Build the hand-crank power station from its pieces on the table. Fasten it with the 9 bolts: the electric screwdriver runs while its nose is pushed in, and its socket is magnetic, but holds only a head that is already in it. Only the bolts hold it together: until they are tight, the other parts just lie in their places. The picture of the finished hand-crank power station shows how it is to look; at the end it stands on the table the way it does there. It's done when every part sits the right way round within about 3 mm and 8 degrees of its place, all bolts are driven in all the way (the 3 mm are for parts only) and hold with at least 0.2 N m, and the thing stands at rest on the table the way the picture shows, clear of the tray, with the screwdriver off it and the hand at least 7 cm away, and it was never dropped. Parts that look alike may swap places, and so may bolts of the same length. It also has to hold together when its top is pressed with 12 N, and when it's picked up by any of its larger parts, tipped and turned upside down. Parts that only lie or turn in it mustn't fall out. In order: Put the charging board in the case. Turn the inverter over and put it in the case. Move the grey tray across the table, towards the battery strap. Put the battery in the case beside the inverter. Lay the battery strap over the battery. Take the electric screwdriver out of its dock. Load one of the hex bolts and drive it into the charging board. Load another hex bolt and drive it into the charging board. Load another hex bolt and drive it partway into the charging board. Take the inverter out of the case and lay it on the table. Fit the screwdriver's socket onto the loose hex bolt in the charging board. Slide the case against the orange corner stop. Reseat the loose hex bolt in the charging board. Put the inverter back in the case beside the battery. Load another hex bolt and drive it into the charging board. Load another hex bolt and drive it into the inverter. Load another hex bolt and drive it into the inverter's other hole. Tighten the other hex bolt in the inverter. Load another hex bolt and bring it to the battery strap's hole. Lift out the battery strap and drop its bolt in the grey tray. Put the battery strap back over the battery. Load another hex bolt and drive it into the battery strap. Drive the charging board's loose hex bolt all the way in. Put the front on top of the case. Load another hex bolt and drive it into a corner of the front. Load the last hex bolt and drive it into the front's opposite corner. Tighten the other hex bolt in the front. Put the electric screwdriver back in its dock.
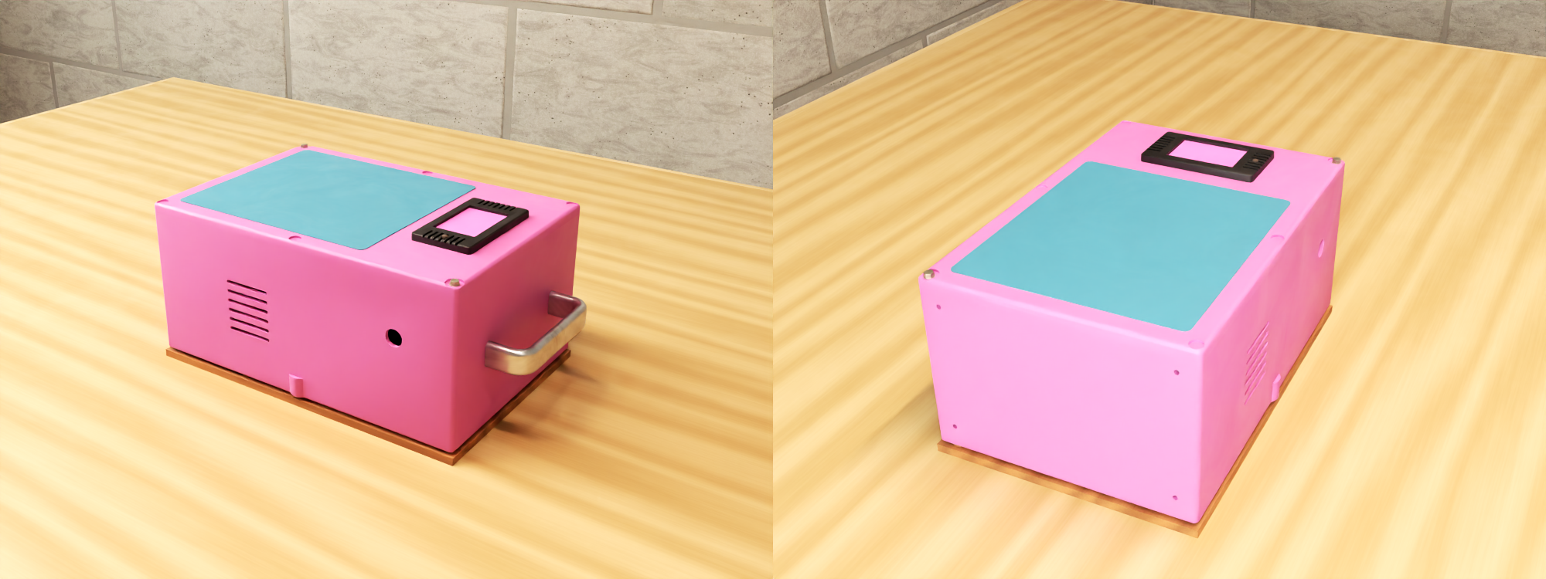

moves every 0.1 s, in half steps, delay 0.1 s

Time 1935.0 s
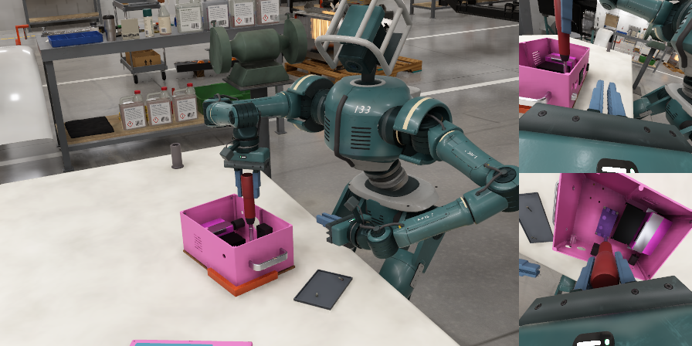C522 R485659608499600497406500533034e462621680 L531671597442509581581500558009e631636554

R496490512494500498500
R496494512494500498500
R498496508496500498500
R498498504
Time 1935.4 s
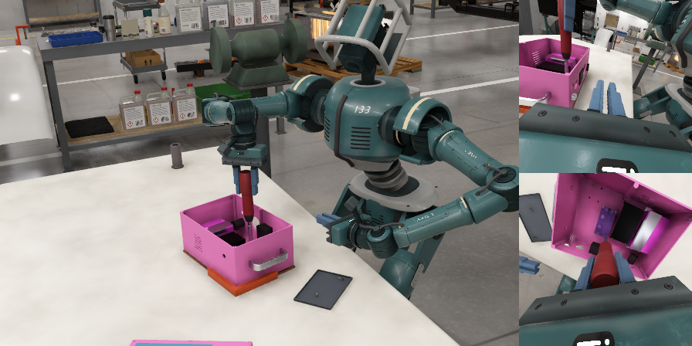C522 R483658610501600493406503534034e460621683 L531671597442509581581500558009e631636554

hold
R500498500
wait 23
R498500500
hold
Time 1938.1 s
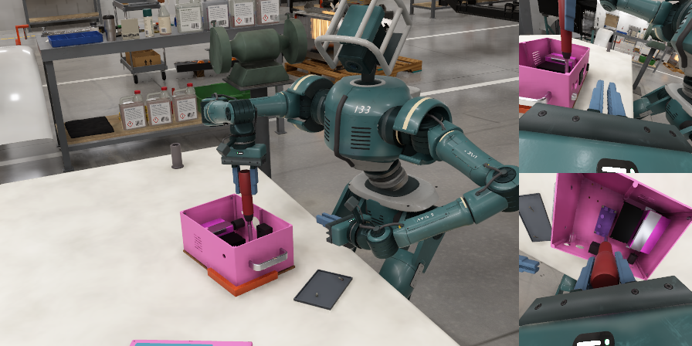C522 R483658611501600493406504534034e460621684 L531671597442509581581500558009e631636554

R498502500
R498502500
R498504500
R500504500
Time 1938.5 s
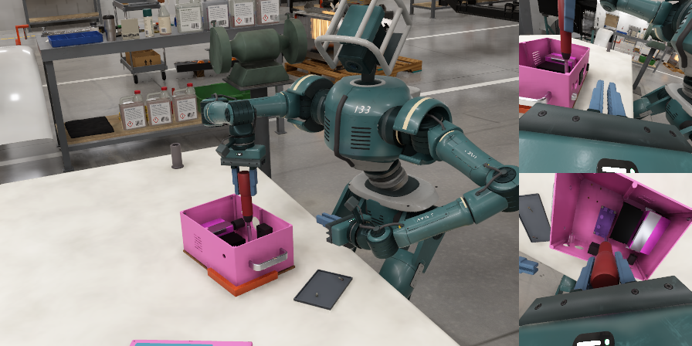C522 R483659611501600493406504534034e460622684 L531671597442509581581500558009e631636554

hold
R502502500
R502502500
R502502498
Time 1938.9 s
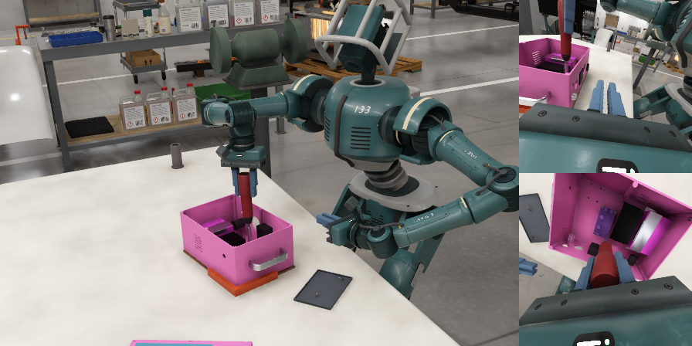C522 R483660610501600493406504534034e460622685 L531671597442509581581500558009e631636554

R502502500
R500502500
R500504500
R500504500
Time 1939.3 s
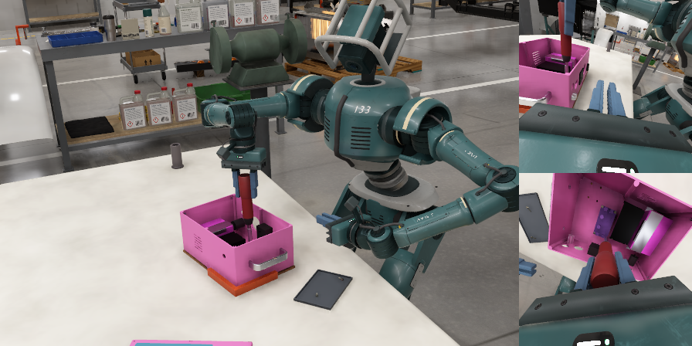C522 R483661610501600493406503534034e460623684 L531671597442509581581500558009e631636554

R500504500
R500498500
hold
hold
hold
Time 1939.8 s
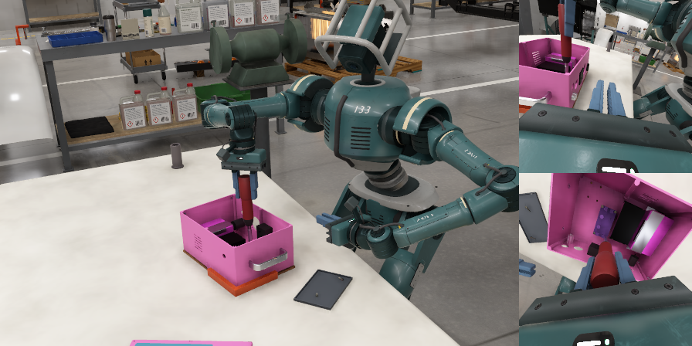C522 R483662610501600493406504534034e460623684 L531671597442509581581500558009e631636554

hold
hold
hold
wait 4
R500498500
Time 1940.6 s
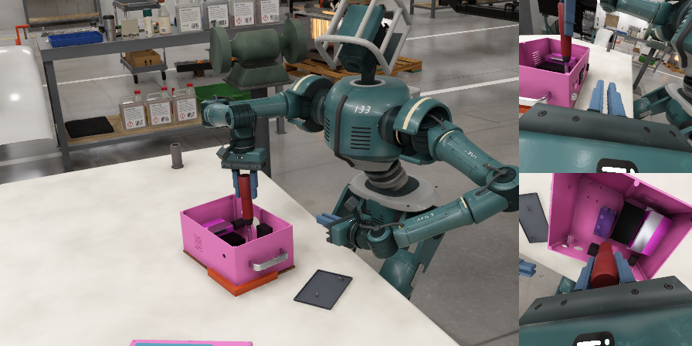C522 R483661610501600493406504534034e460623684 L531671597442509581581500558009e631636554

hold
hold
hold
hold
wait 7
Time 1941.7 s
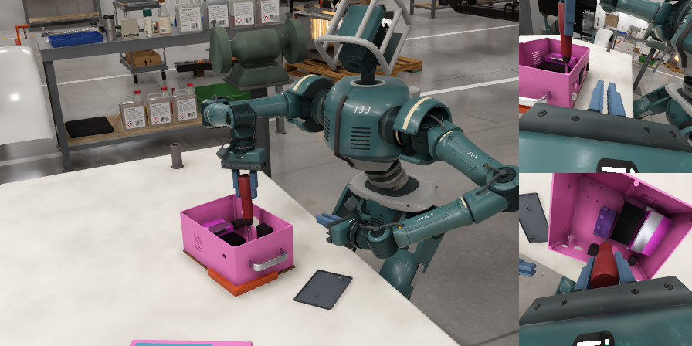C522 R483661610501600493406504534034e460623684 L531671597442509581581500558009e631636554

hold
hold
hold
hold
hold
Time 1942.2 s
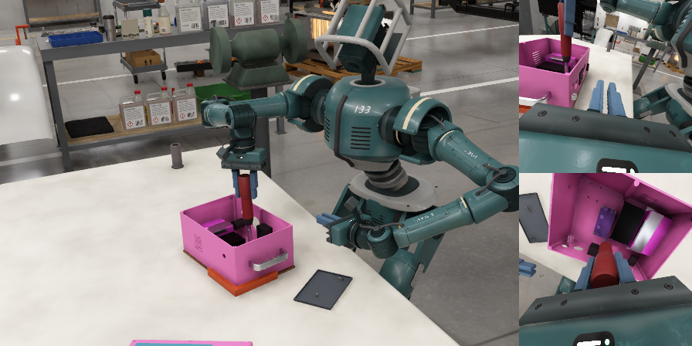C522 R483661610501600493406504534034e460623684 L531671597442509581581500558009e631636554

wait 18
R500502500
R500506500
R500508498
R500508498
hold
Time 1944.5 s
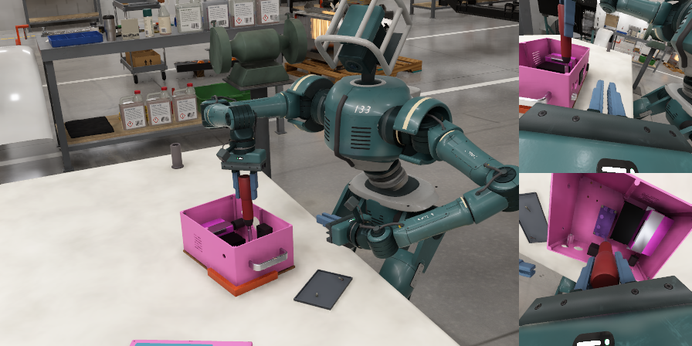C522 R483662610501600493406504534034e460623684 L531671598442509581581500558009e631636554

R500506500
hold
R500506500
hold
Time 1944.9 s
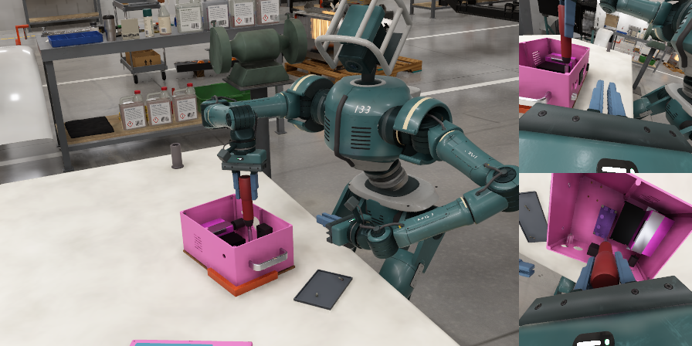C522 R483662610501600493406503534034e460623684 L531671598442509581581500558009e631636554

R500508498
hold
hold
hold
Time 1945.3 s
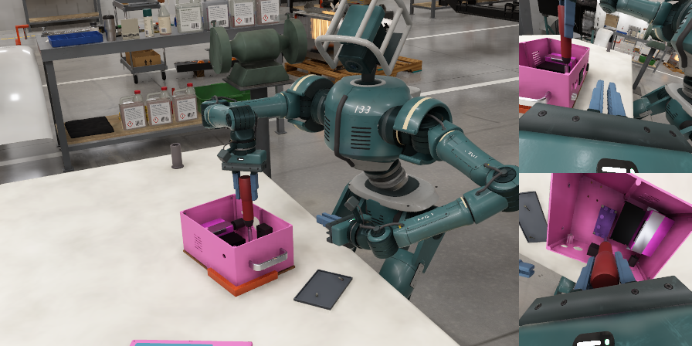C522 R483662610501600493406503534034e460623684 L531671598442509581581500558009e631636554

hold
R500508500
hold
hold
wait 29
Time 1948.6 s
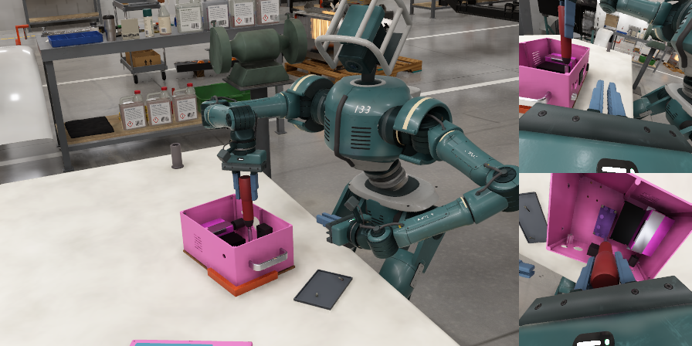C522 R483662610501600493406503534034e460624684 L531671598442509581581500558009e631636554

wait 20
R500506498
R500502498
R500494500
R498482502
R498464504
R498440502
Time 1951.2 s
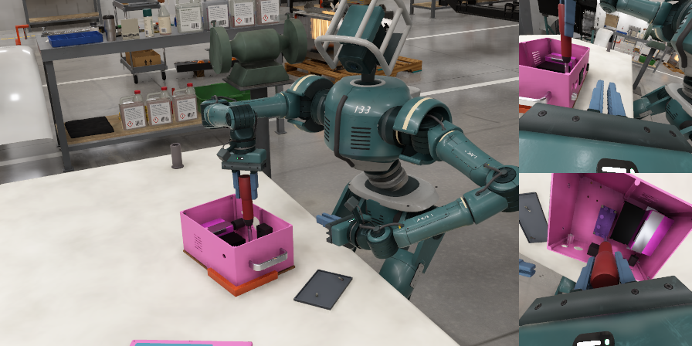C522 R483661610501600493406504534034e460623684 L531671597442509581581500558009e631636554

R500428502502500502500e508442496
R502416504e514418501
R502410506504500502500e518414501
R502410504504500502500e524416499
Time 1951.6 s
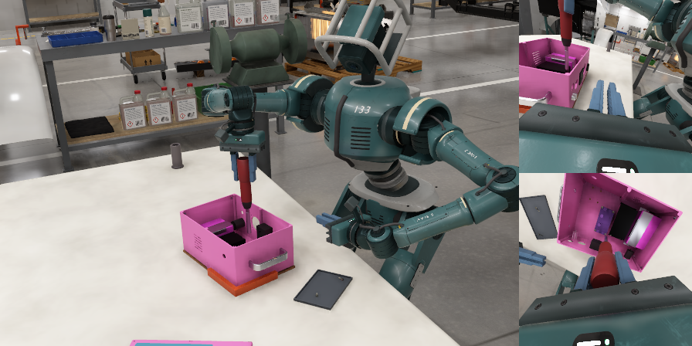C522 R483647611500600494406502534034e461612684 L531671597442509581581500558009e631636554

R502424502504498502500e526426499
R502448502502500502500
R500470502e512472500
R500486500
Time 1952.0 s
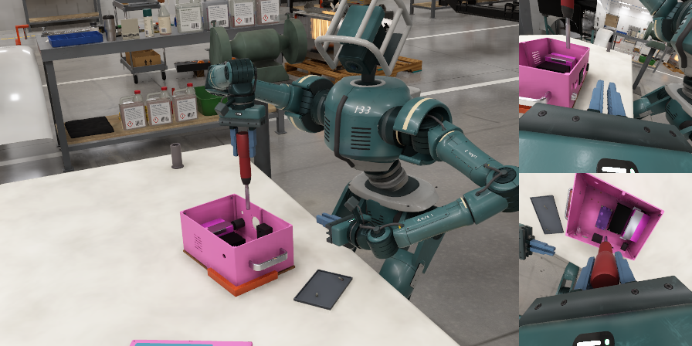C522 R483631612499600497406500534034e466597684 L531671597442509581581500558009e631636554

hold
hold
R500500500
hold
hold
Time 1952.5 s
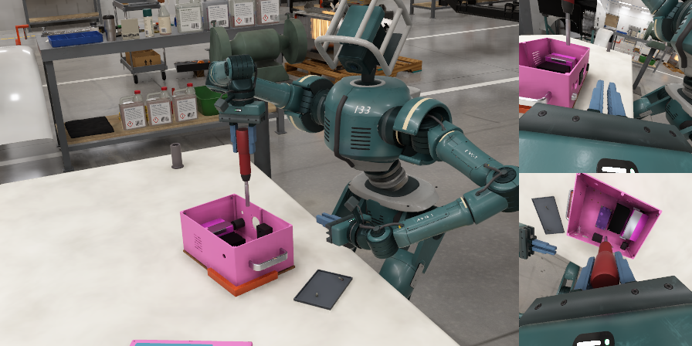C522 R483630612499600497406500534034e466596684 L531671597442509581581500558009e631636554

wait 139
R500498502 L500500498500500500540
R494498510 L502502488496500498540
R483498523e493488526 L505504472488500494540
R466496547e488482554 L510508444478502487539
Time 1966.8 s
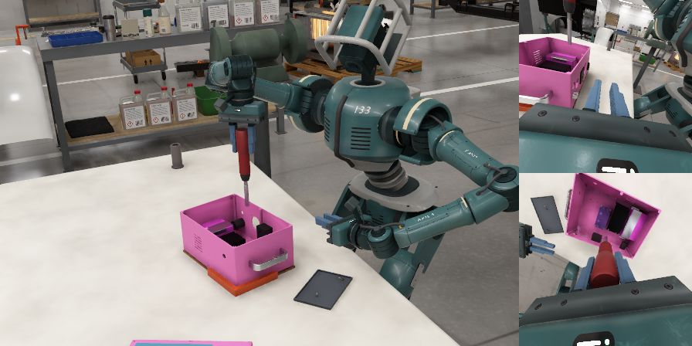C522 R482630613499600497406500534034e466596685 L531671596442511581581500558022e632636554

R455494568 L513512420471502481500
R445492584502500500500 L518518403465502477500
R443490590 L520520397463504477500
R440492596e484504595 L520524395463504477500
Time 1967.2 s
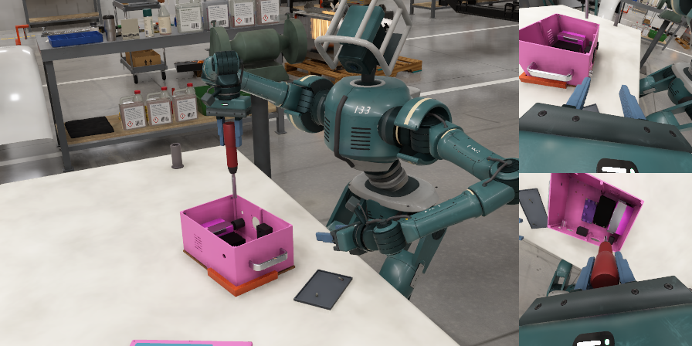C522 R472629628499600497406500534034e462595699 L534674578447536576582502557056e633632554

R440494596e494498600 L518524401463504477500
R438492598 L520522401463502477500
R438492594 L520520403465502477500
R440492594e507514584 L522522399465504477500
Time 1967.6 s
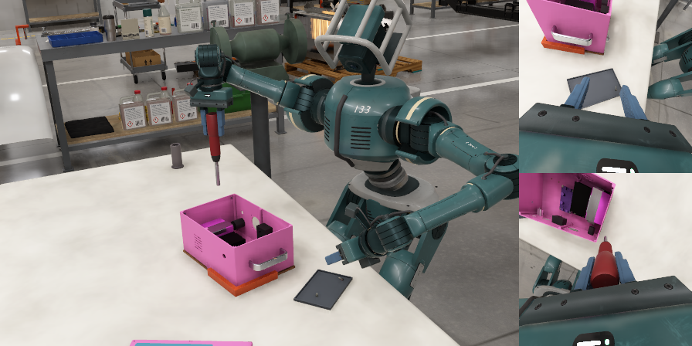C522 R460628648499600497406500534034e460596719 L539679557457564564584502555056e629628553

R442492594e515506581 L524524401465504477500
R447492590 L524524399465504477500e462480491
R451494582 L524522399465504477500
R464496563 L522520401465506477500
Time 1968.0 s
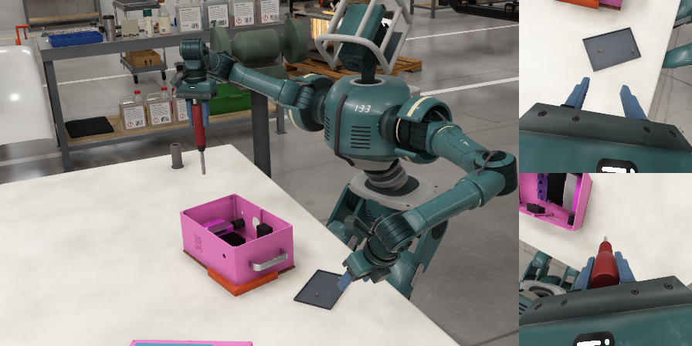C522 R448627668499600497406500534034e462599736 L544683535471584547585501552056e622625551

R476496541 L526524403465506477500
R489494518 L524522401465506477500
L522520399465504477500
L520520401465504477500
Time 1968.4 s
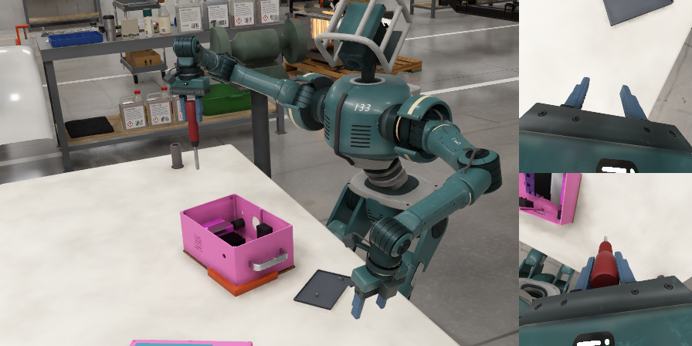C522 R443626675499600497406500534034e463602743 L549687514488596525587499549056e613623549

R500498500 L519518409467506479500
L517514431475504483500
L512510452482502489500
L505506474490502494500
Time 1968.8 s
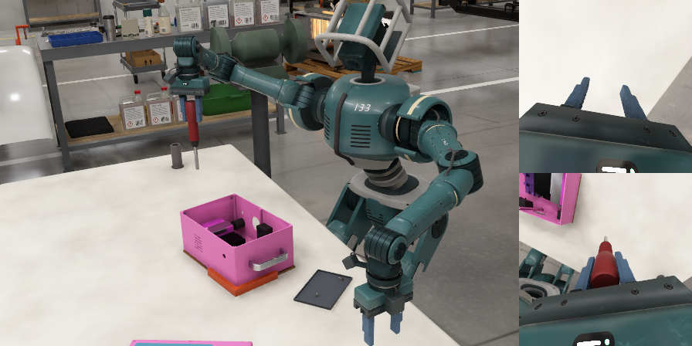C522 R443626675499600497406500534034e463602743 L553690497502600505588496548056e603623549

hold
L500502500
hold
hold
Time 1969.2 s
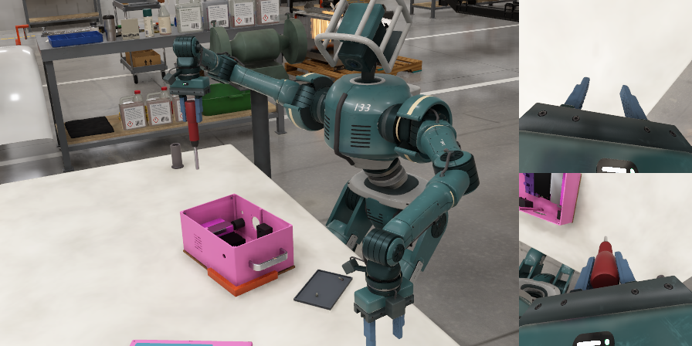C522 R443626675499600497406500534034e463602743 L553691495504600502588496547056e600624549

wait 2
B500502496
B500507490
B500512482
B500517475
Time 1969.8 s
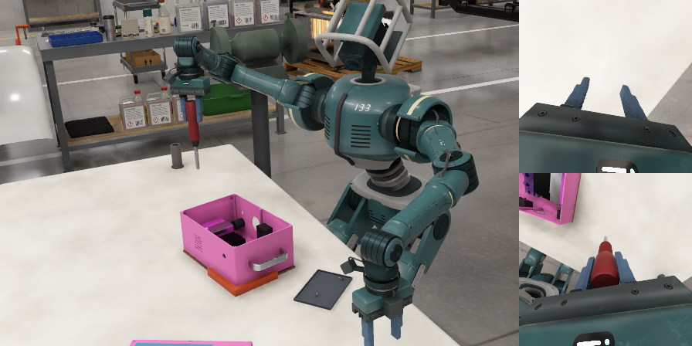C522 R444627676499600497406500535034e465602744 L552691495504600502589496546056e600624548

B501521469
B501525463
B501529457
B501532452
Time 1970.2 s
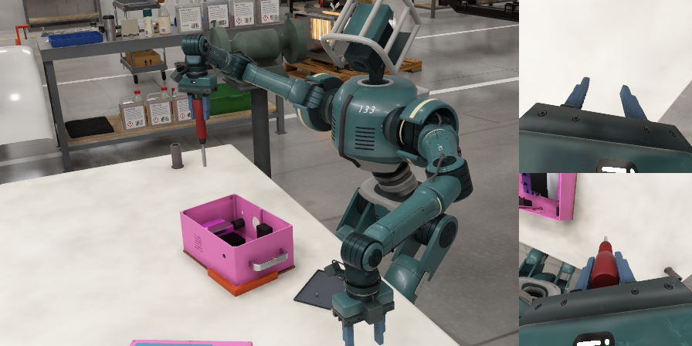C522 R449627681499600497410500543034e476602747 L541691491504600502592496538056e593624540

B502534449
B502536446
B502538444
B502538444
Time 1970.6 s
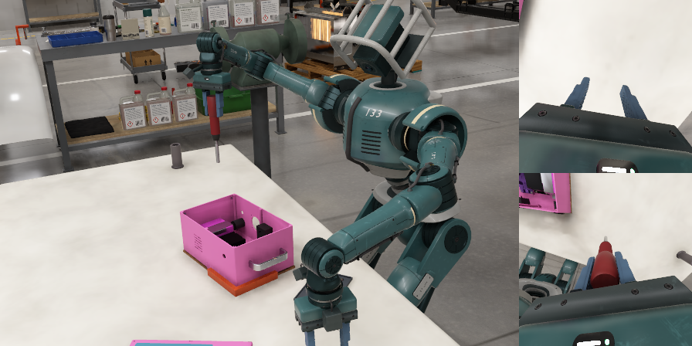C522 R460627689498600497417500556034e496602749 L522691487504600501597496524056e581624528

B502538444
B502537445
B502536447
B502533450
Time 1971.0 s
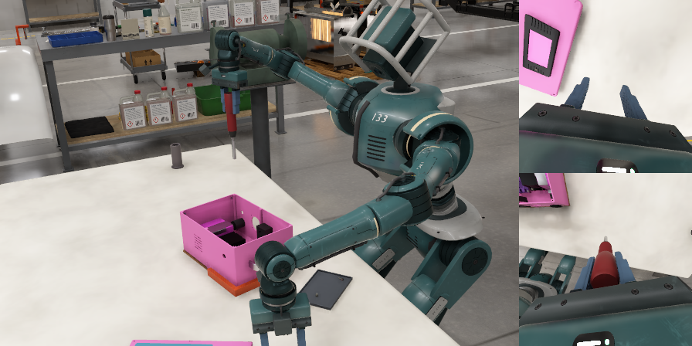C522 R472626695498600498428500569034e518602749 L500691486504600501600496508056e565624516

B501531453
B501527459
B501524465
B501519471
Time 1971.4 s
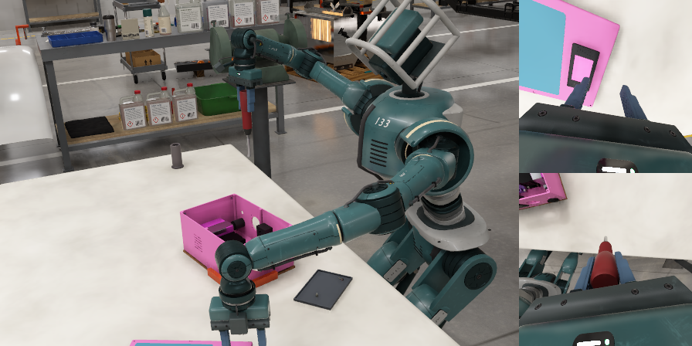C522 R484626699498600498438500578034e536602746 L482691488504600500600496494056e551624509

B500515478
B500510485
B500505492
hold
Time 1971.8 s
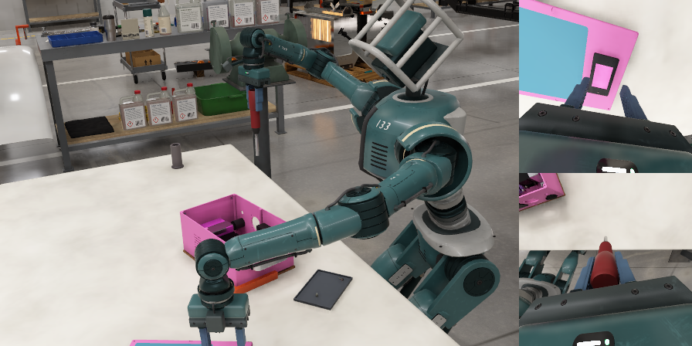C522 R489626700498600498443500583034e545602743 L473691489504600500599496487056e543624506

hold
hold
hold
hold
